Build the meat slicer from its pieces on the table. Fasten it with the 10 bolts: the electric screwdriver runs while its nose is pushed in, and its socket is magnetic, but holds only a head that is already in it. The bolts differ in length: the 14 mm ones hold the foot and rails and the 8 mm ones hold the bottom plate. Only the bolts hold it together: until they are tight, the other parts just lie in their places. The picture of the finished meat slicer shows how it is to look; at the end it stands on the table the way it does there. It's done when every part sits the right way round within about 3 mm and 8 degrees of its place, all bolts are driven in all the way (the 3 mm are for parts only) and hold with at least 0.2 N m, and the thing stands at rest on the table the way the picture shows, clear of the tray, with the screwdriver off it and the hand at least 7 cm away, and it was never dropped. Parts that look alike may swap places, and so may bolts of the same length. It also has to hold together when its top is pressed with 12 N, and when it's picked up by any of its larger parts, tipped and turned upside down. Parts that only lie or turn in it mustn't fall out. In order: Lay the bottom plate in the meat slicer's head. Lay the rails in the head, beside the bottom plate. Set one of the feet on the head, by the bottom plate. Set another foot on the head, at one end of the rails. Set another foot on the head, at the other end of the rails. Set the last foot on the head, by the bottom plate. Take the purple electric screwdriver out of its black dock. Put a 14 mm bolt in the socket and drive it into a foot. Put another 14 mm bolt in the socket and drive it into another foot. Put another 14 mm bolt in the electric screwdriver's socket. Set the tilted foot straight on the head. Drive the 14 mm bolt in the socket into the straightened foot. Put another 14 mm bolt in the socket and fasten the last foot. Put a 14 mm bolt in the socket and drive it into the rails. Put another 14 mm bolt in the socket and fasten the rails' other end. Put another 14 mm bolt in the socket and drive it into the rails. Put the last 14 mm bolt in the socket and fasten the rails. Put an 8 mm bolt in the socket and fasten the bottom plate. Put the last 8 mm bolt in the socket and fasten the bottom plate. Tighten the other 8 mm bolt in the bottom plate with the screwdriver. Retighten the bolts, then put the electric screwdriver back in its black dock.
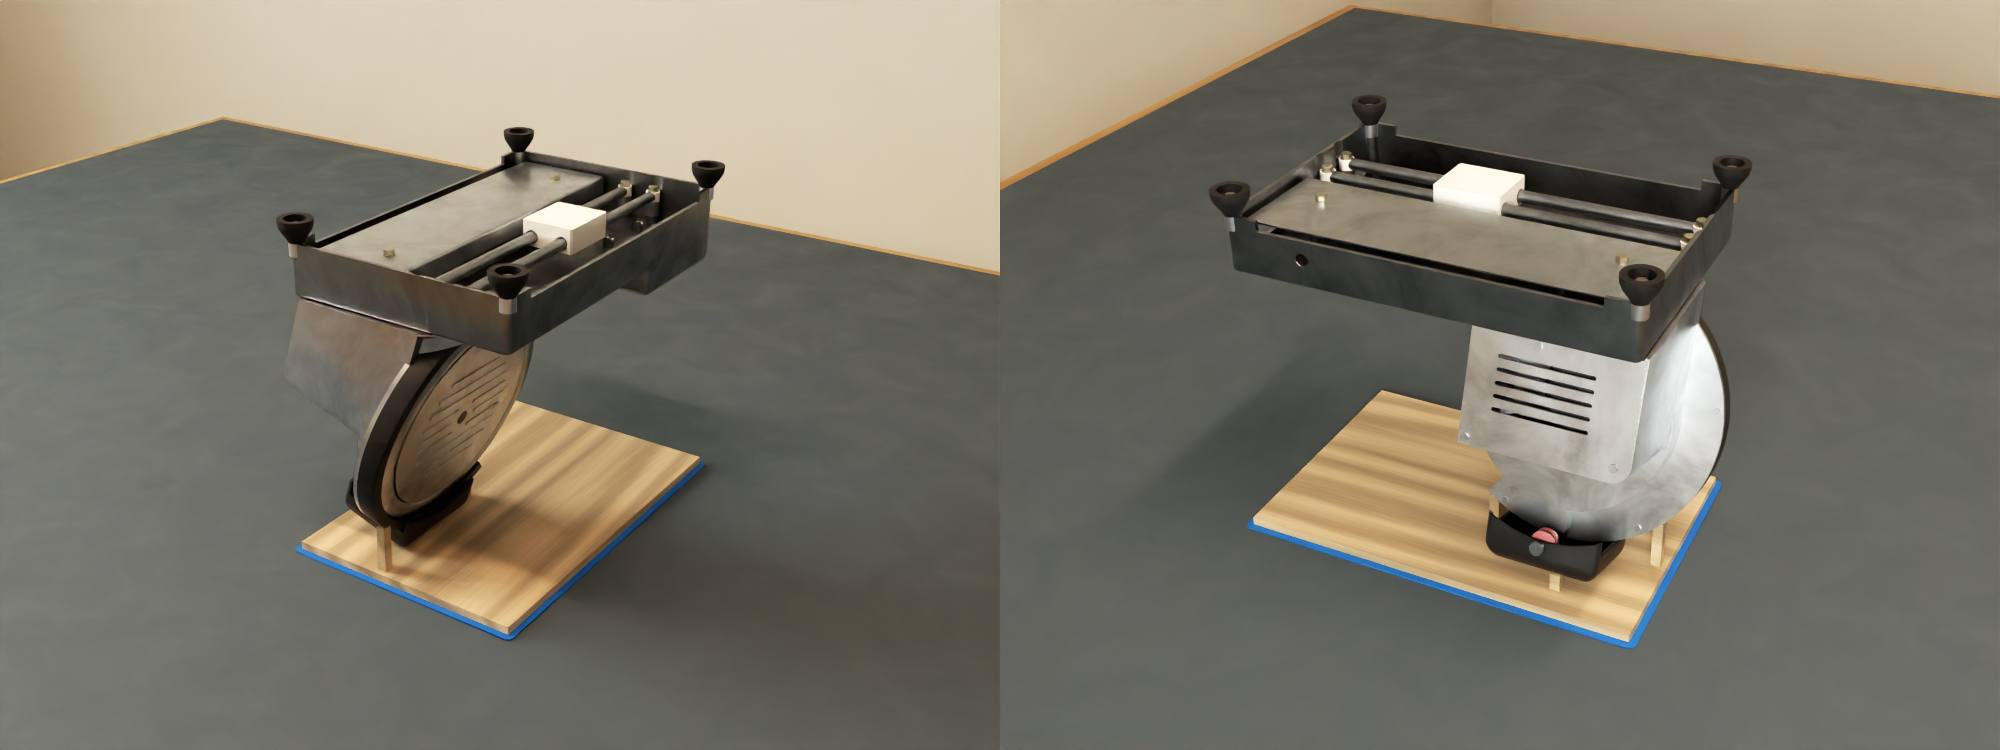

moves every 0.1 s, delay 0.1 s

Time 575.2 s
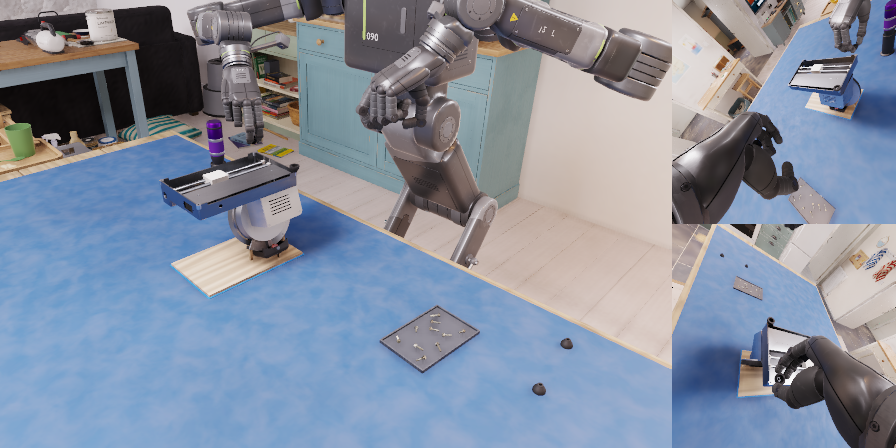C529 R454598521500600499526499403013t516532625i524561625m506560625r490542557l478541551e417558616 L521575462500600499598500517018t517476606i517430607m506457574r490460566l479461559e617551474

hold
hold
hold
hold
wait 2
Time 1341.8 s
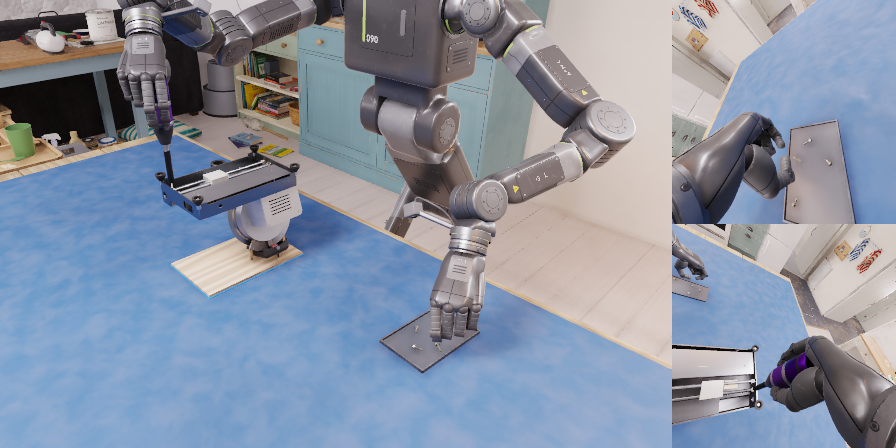C529 R422575480501600498518498402028t516527625i523570625m505569625r490543556l478542551e434559572 L541647423500600496538504592004t517467606i518439607m507456574r490459566l478461559e616585489

R498498501
R499498500
R500498499
R501498499
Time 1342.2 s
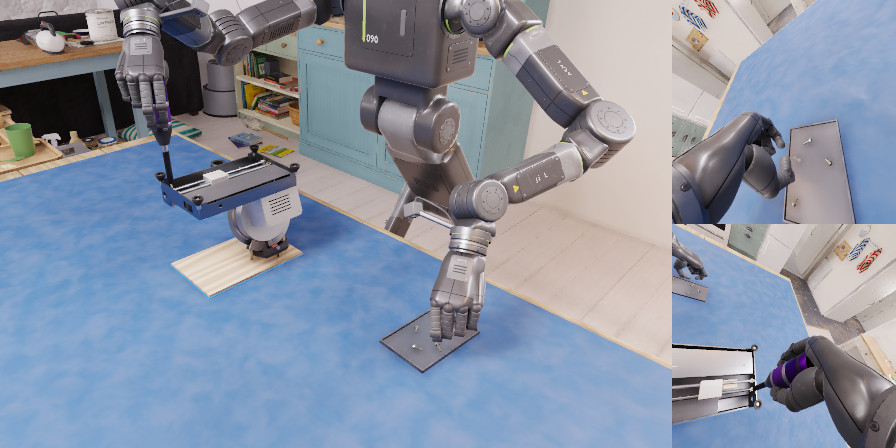C529 R421576480501600498518498402028t516527625i523570625m505569625r490543556l478542551e434559572 L541647423500600496538504592004t517467606i518439607m507456574r490459566l478461559e616585489

R502499500
R503499501
R503498503
R502498504
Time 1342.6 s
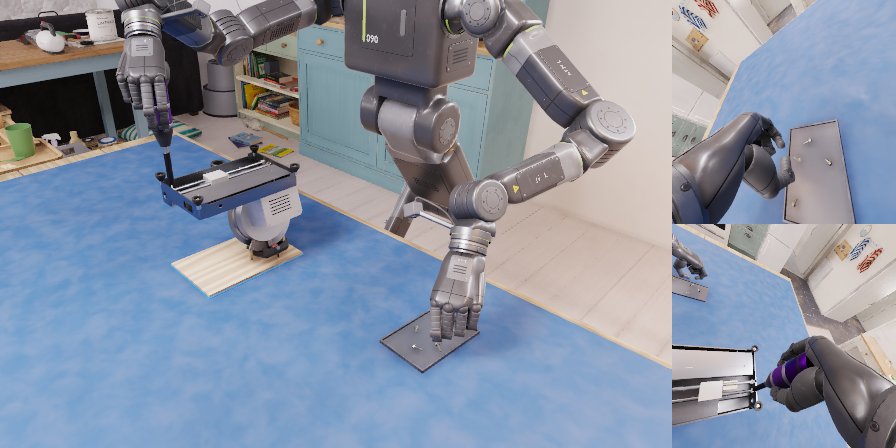C529 R422576479501600498518498402028t516527625i523570625m505569625r490543556l478542551e435559571 L541647423500600496538504592004t517467606i518439607m507456574r490459566l478461559e616585489

R500498504
R499499503
R498499502
hold
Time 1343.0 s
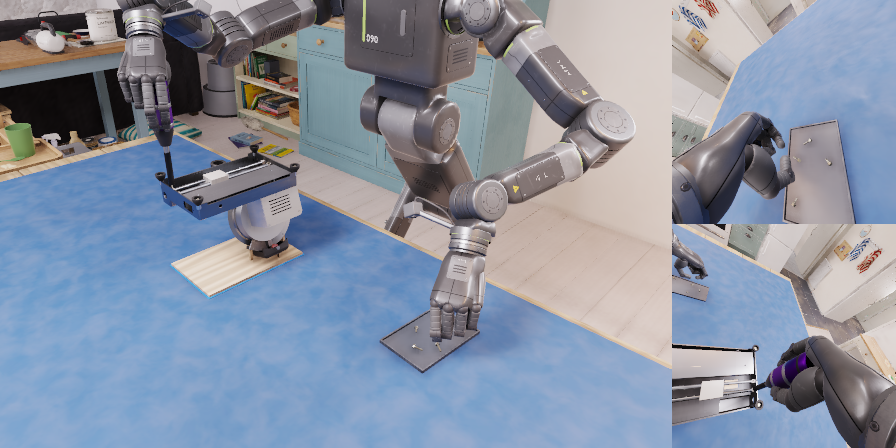C529 R422576480501600498518498402028t516527625i523570625m505569625r490543556l478542551e435560572 L540647423500600496538504592004t517467606i518439607m507456574r490459566l478461559e616585489

hold
R500497501
hold
hold
Re510509492
